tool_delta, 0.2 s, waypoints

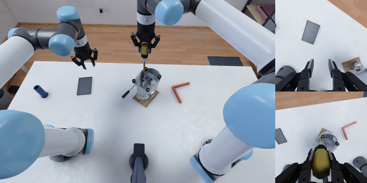R 36 491 558, 1 100 -2, 99 -1 -16, 34. L -269 589 549, -1 100 1, 88 0 47, 40. Camera 850, 0 85 53, 100 0 0

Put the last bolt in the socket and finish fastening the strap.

R500500502500500499490 L500500501500499500500
